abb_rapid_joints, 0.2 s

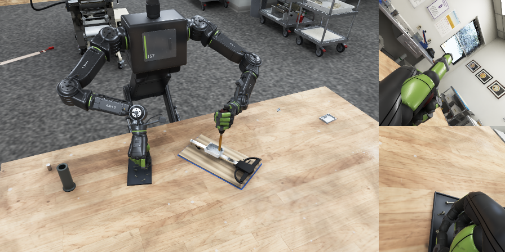R joints 63 46 -84 103 29 -73 103, 538 -206 11, 11 18 -98, 85 -53 0, 0, tips 18 41 105, 19 53 107, 7 45 63, -11 43 56, -22 42 51. L joints 60 39 -76 84 40 21 117, 593 33 244, -1 -99 13, -99 -1 -14, 0, tips 68 -94 80, 21 -38 74, 5 -32 67, -11 -30 66, -29 -44 75. Torso joints 363. Base. Camera 1404 -378 907, -73 30 -62, 37 93 1
T_ROB_R: MoveAbsJ [62.6,45.8,-84.0,103.1,29.4,-73.4,102.9], vmax, fine, tool0;
T_ROB_R: g_MoveTo 0.0;
T_ROB_R: Set_thumb [18.0,40.7,105.3];
T_ROB_R: Set_index [19.0,53.5,107.1];
T_ROB_R: Set_middle [6.6,45.2,62.5];
T_ROB_R: Set_ring [-10.5,42.8,55.7];
T_ROB_R: Set_little [-21.8,41.8,50.9];
T_ROB_L: MoveAbsJ [60.4,39.4,-75.9,83.6,39.8,21.3,116.6], vmax, fine, tool0;
T_ROB_L: g_MoveTo 0.0;
T_ROB_L: Set_thumb [68.1,-94.1,79.7];
T_ROB_L: Set_index [21.3,-37.8,73.6];
T_ROB_L: Set_middle [4.9,-32.1,67.4];
T_ROB_L: Set_ring [-10.9,-30.2,65.8];
T_ROB_L: Set_little [-28.7,-44.2,74.8];
Set_torso [362.7];
Set_base [0.0,0.0,0.0];

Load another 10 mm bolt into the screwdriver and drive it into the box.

T_ROB_R: MoveAbsJ [62.7,45.8,-84.0,103.2,29.5,-73.5,102.8], vmax, fine, tool0;
T_ROB_R: g_MoveTo 0.2;
T_ROB_R: Set_thumb [18.9,45.3,102.7];
T_ROB_R: Set_index [19.5,49.4,104.4];
T_ROB_R: Set_middle [6.6,45.0,62.8];
T_ROB_R: Set_ring [-10.7,43.1,55.3];
T_ROB_R: Set_little [-21.0,40.9,51.6];
T_ROB_L: MoveAbsJ [60.7,39.6,-76.0,83.9,39.8,20.9,116.7], vmax, fine, tool0;
T_ROB_L: Set_thumb [64.6,-95.9,80.0];
T_ROB_L: Set_index [21.4,-38.1,70.2];
T_ROB_L: Set_middle [5.0,-34.4,63.0];
T_ROB_L: Set_ring [-11.0,-32.2,61.9];
T_ROB_L: Set_little [-28.8,-44.1,73.4];
Set_base [0.0,0.1,0.0];
